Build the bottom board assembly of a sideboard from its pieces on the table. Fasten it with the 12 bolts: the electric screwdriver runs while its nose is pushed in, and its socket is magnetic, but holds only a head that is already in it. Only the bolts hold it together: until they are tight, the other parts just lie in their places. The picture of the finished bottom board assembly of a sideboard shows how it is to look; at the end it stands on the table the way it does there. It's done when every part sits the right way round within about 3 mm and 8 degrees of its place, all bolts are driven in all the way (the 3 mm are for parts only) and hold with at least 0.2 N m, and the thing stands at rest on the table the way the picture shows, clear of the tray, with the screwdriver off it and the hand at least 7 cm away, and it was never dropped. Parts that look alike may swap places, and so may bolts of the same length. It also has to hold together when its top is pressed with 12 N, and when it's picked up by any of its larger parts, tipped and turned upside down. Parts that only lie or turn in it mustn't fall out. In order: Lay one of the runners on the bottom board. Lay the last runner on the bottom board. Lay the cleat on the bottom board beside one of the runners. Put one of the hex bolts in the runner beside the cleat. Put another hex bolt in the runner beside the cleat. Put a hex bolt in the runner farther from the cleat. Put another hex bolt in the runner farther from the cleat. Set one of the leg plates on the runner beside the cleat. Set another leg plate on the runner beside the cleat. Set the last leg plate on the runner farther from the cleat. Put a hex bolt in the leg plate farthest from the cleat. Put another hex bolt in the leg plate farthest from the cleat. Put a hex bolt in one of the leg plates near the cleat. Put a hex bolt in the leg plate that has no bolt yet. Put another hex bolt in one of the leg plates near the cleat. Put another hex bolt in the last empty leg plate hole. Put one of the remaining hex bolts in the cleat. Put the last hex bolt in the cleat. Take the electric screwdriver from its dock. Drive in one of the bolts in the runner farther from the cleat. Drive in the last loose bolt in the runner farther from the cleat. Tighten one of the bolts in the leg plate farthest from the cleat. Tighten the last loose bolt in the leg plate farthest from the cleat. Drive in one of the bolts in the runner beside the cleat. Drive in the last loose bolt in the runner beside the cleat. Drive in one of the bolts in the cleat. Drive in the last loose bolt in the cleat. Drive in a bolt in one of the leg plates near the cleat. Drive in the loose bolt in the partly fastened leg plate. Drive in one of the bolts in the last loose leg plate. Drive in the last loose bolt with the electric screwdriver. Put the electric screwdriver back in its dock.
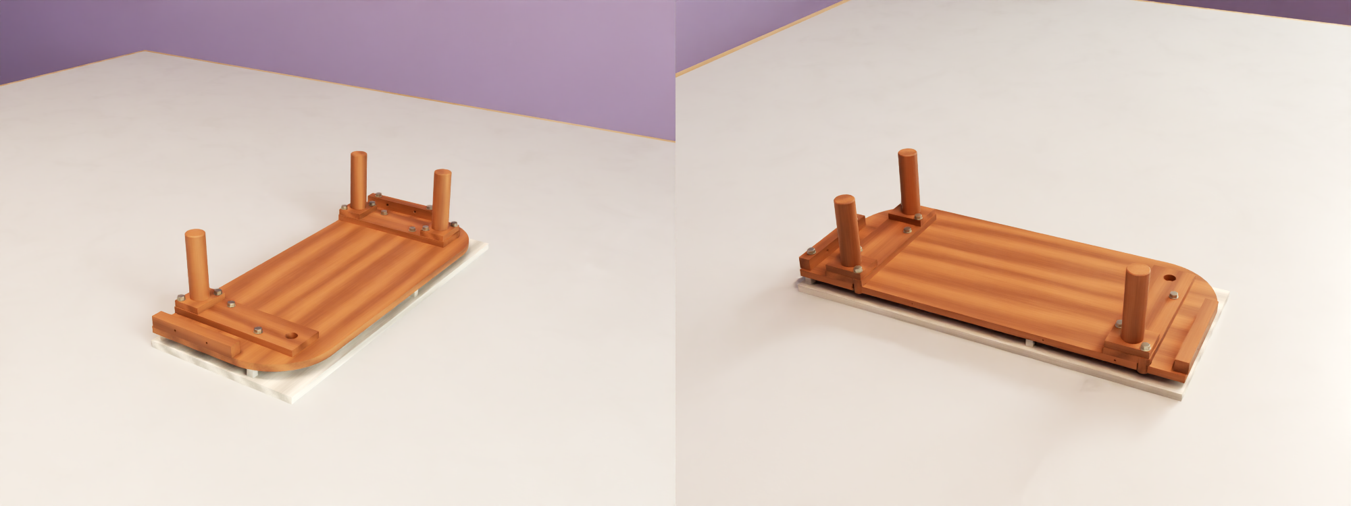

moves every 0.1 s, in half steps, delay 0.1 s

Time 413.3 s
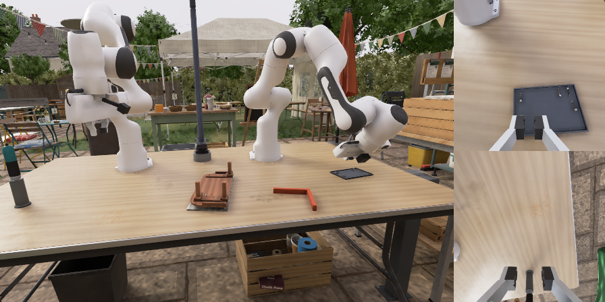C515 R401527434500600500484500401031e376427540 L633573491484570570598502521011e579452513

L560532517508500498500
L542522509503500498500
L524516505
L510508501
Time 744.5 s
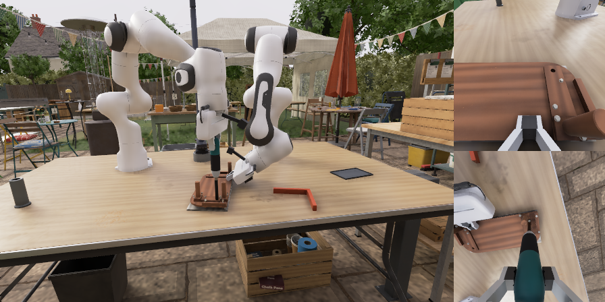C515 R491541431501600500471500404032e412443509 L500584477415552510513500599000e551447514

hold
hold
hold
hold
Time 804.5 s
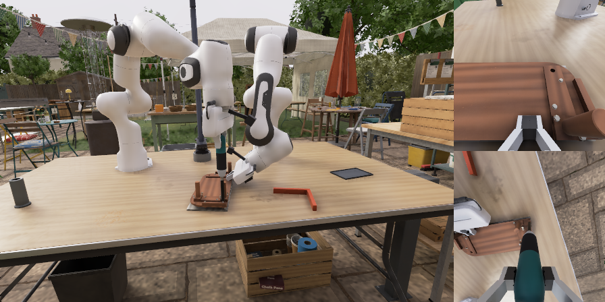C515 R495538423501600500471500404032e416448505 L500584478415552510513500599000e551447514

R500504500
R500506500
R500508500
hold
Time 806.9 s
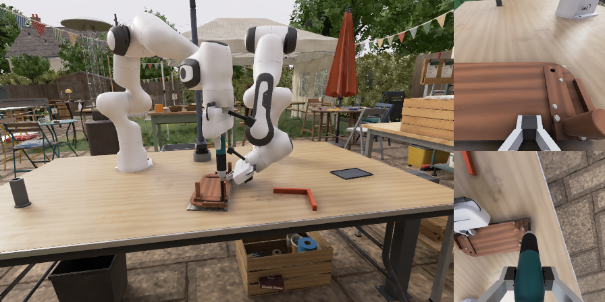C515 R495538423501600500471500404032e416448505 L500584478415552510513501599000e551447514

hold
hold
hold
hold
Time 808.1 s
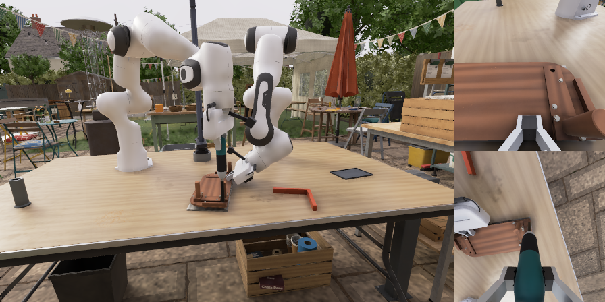C515 R496539423501600500471500404032e417448505 L500584478415552510513501599000e551447514

R498508501
hold
hold
R500510500
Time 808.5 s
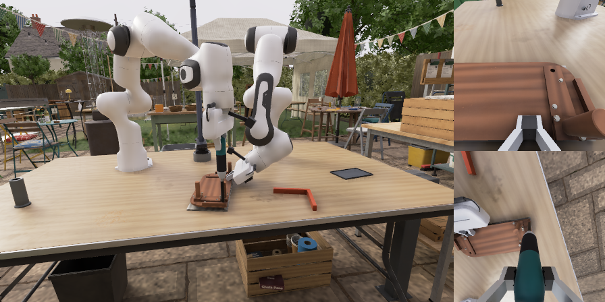C515 R495539423501600500471500404032e416448505 L500584478415552510513500599000e551447514

hold
hold
hold
hold
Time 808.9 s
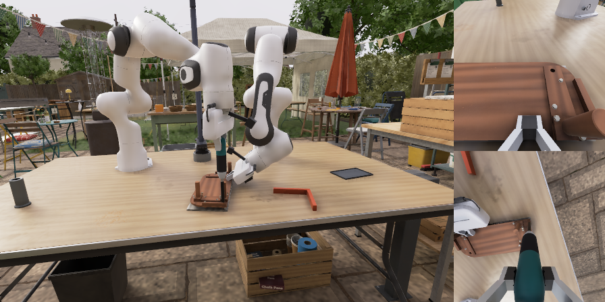C515 R495539423501600500471500404032e417448505 L500584478415552510513500599000e551447514

hold
R498510501
hold
hold
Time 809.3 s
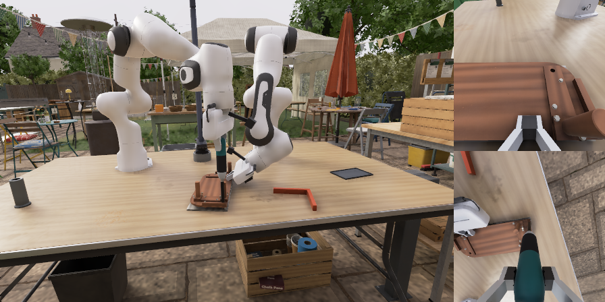C515 R495540423501600500471500404032e417448505 L500584478415552510513501599000e551447514

R500508500
hold
hold
hold
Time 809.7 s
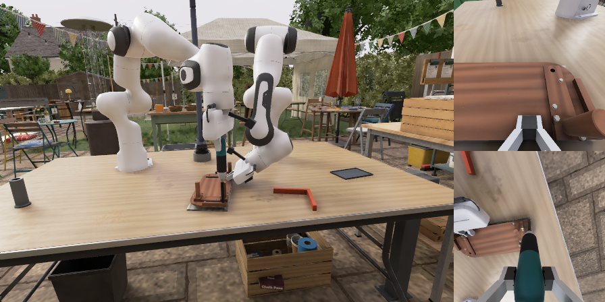C515 R495540423501600500471500404032e417448505 L500584478415552510513500599000e551447514

hold
hold
hold
hold
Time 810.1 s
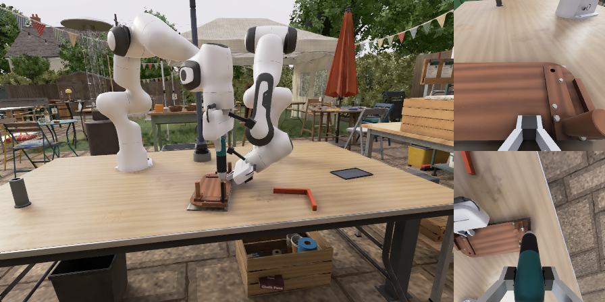C515 R496540423501600500472500404032e417448505 L500584478415552510513501599000e551447514

hold
hold
hold
hold
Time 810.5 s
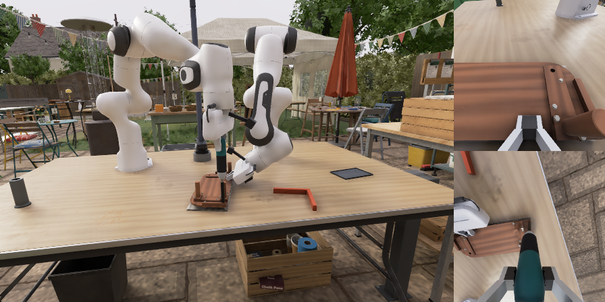C515 R496540423501600500471500404032e417448505 L500584478415552510513500599000e551447514

hold
hold
hold
hold
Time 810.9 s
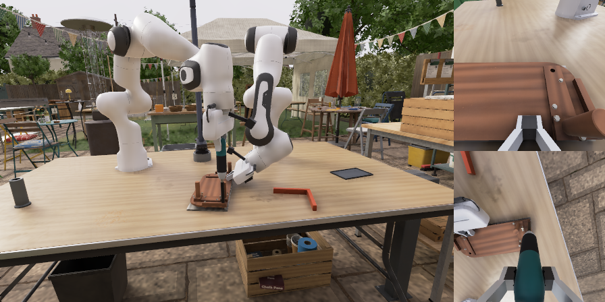C515 R496540423501600500471500404032e417448505 L500584478415552510513501599000e551447514

hold
hold
hold
hold
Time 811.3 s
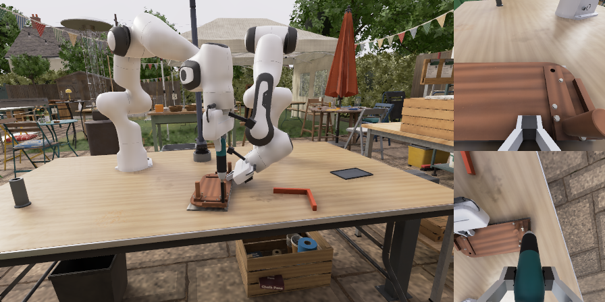C515 R496540423501600500471500404032e417448505 L500584478415552510513501599000e551447514

hold
hold
hold
hold
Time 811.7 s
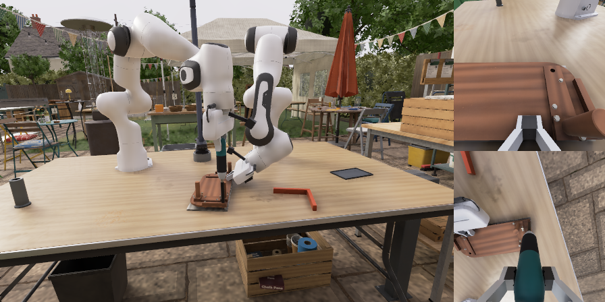C515 R496540423501600500471500404032e417448505 L500584478415552510513501599000e551447514

hold
hold
hold
hold
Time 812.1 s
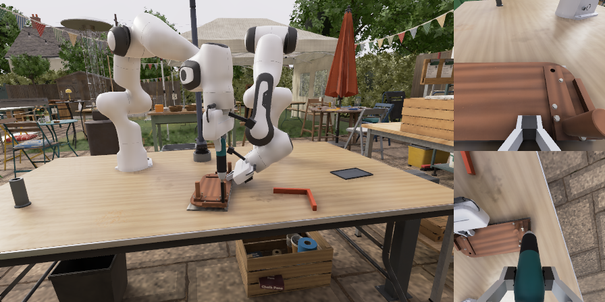C515 R496540423501600500471500404032e417448505 L500584478415552510513501599000e551447514

hold
hold
hold
hold
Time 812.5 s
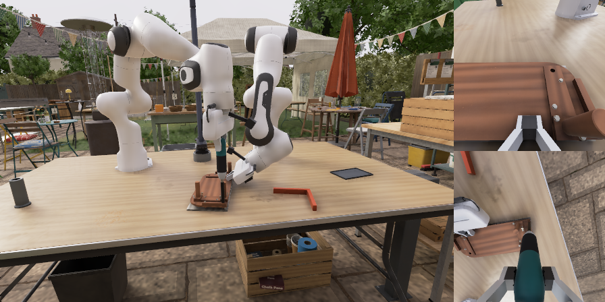C515 R496540423501600500471500404032e417448505 L500584478415552510513501599000e551447514

hold
hold
hold
hold
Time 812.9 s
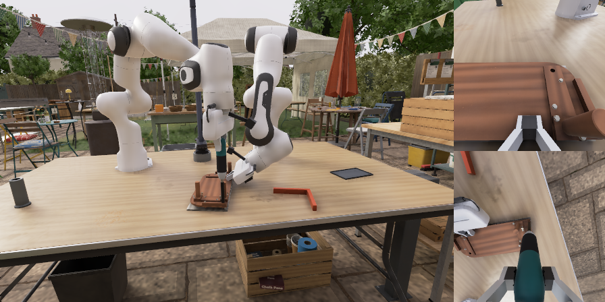C515 R496540423501600500471500404032e417448505 L500584478415552510513501599000e551447514

hold
hold
hold
hold
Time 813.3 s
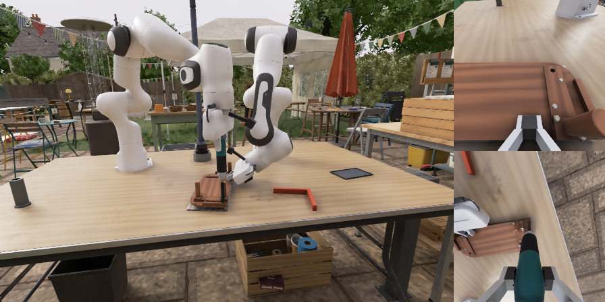C515 R496540423501600500471500404032e417448505 L500584478415552510513501599000e551447514

hold
hold
hold
hold
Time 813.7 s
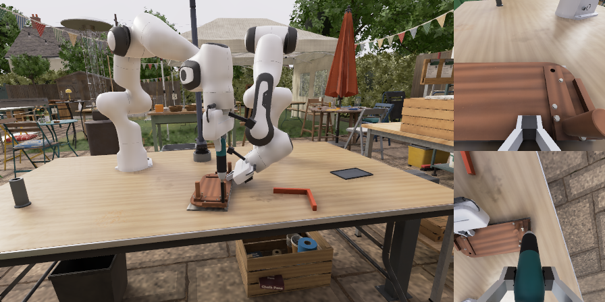C515 R496540423501600500471500404032e417448505 L500584478415552510513501599000e551447514

hold
hold
hold
hold
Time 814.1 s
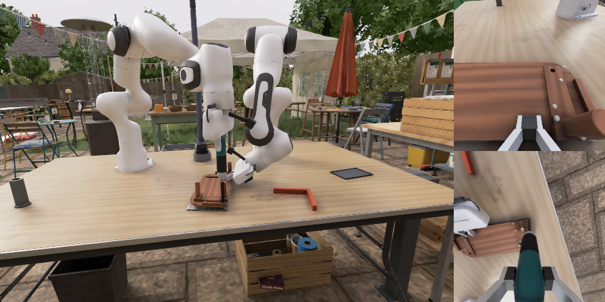C515 R496540423501600500471500404032e417448505 L500584478415552510513501599000e551447514

hold
hold
hold
hold
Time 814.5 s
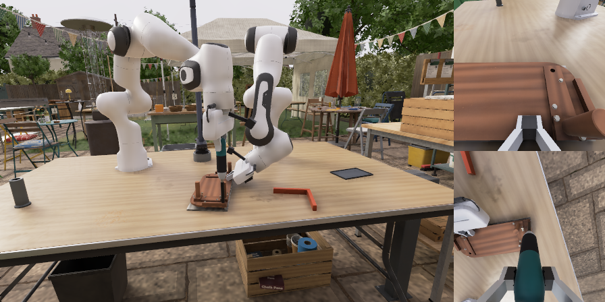C515 R496540423501600500471500404032e417448505 L500584478415552510513501599000e551447514

R498506501
R498502501
R498492501
R500482500
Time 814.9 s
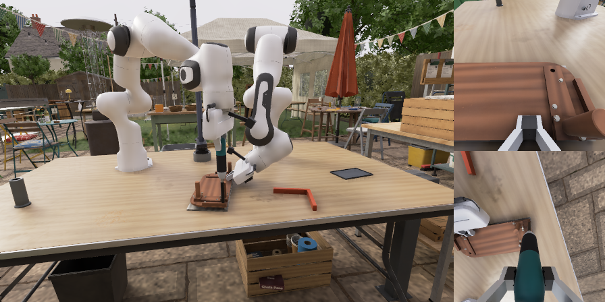C515 R495539423501600500471500404032e416448505 L500584478415552510513500599000e551447514

R500466500500498500500
R501450497500492500500
R499446498500482500500
R500448500500472500500
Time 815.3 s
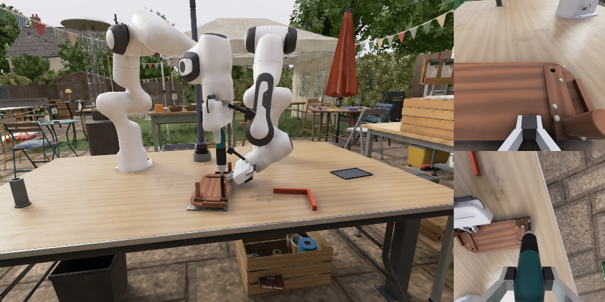C515 R495532423502600500475500403032e415447506 L500584478415552510513500599000e551447514

R501450502500468500500
R499456503500466500500
R493468513500472500500
R491484525500480500500
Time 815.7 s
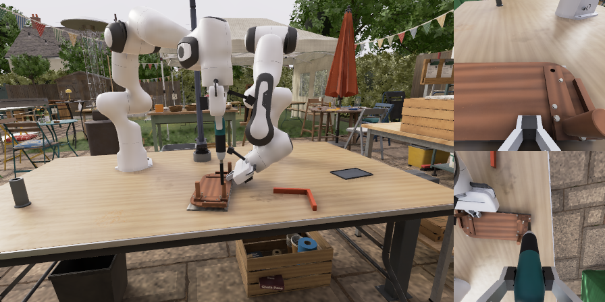C515 R495523424502600500499500400032e413444507 L500584478415552510513500599000e551447514

R492500530500490500500
R492504523
R494504510
hold
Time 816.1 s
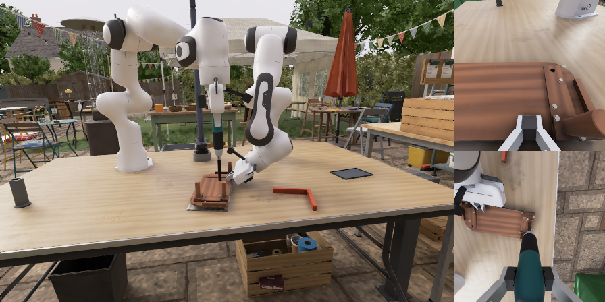C515 R493523429502600500505500400032e410441511 L500584478415552510513500599000e551447514

R500500500501500502500
R500498500
hold
hold
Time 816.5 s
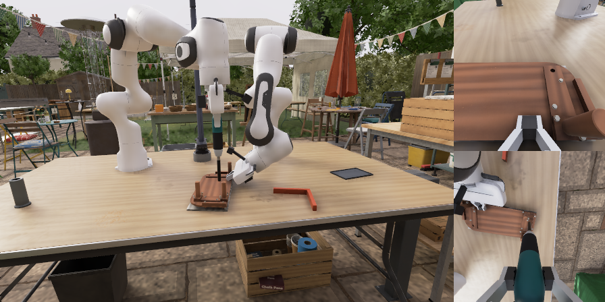C515 R493523429501600500505500400032e410441511 L500584478415552510513500599000e551447514

hold
hold
hold
hold
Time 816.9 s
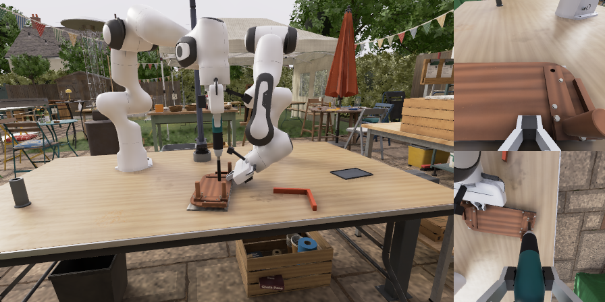C515 R493523429501600500505500400032e410441511 L500584478415552510513500599000e551447514

hold
hold
hold
hold
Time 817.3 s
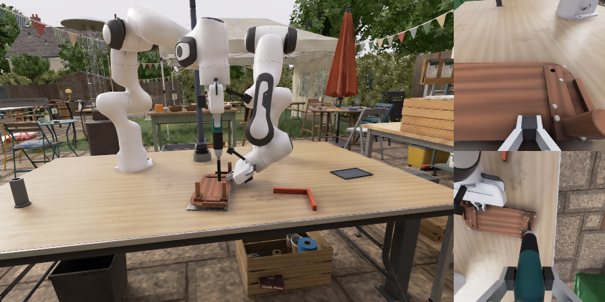C515 R493523429501600500505500400032e410441511 L500584478415552510513500599000e551447514

hold
hold
hold
hold
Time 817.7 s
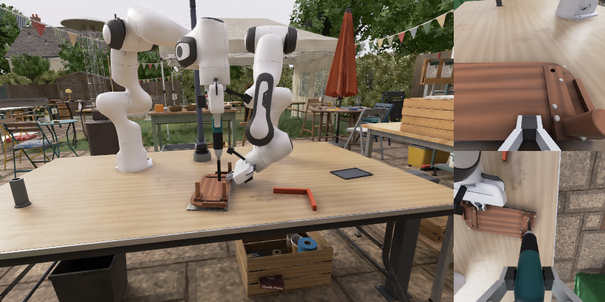C515 R493523429501600500505500400032e410441511 L500584478415552510513500599000e551447514

hold
hold
R500504500
R500514500
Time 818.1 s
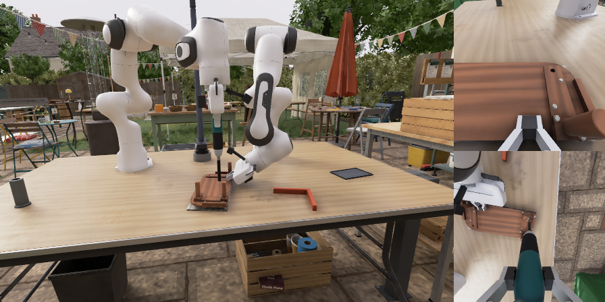C515 R493523429501600500505500400032e410441511 L500584478415552510513500599000e551447514

R500530500
R497542499
R498542501
R499534503
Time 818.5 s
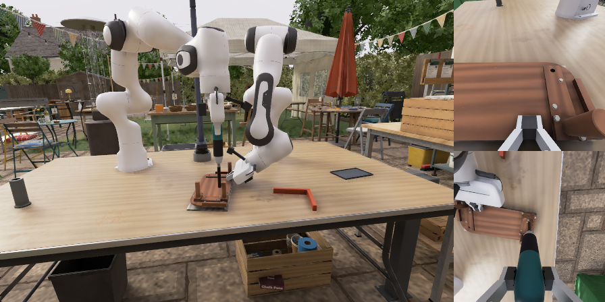C515 R493530429501600500505500400032e411442510 L500584478415552510513500599000e551447514

R502524503
R499518503
R498512501
R498506501
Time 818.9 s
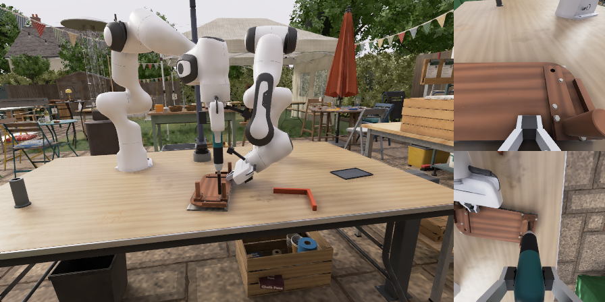C515 R493535429501600500505500400032e412443509 L500584478415552510513500599000e551447514

R500504500
hold
R502502499
R503500501
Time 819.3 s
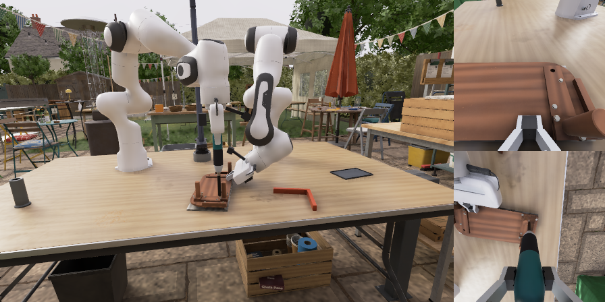C515 R493536429501600500505500400032e412444508 L500584478415552510513500599000e551447514

hold
R502498503
R499498503
R497498502
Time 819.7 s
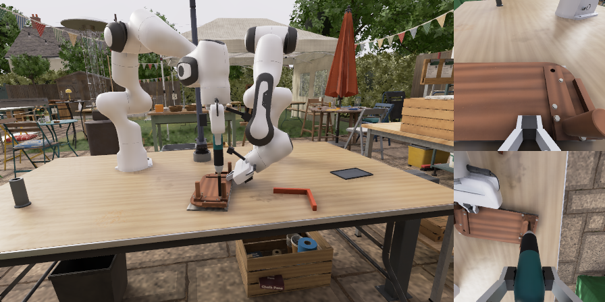C515 R493536430501600500505500400032e412444508 L500584478415552510513500599000e551447514

R496500497
hold
hold
R503500501
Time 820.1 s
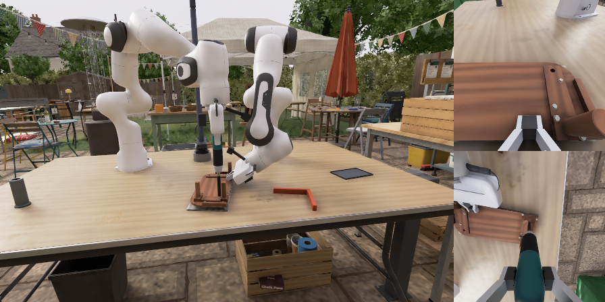C515 R493536430501600500505500400032e412443508 L500584478415552510513500599000e551447514

hold
R503502501
R503500501
R503500501
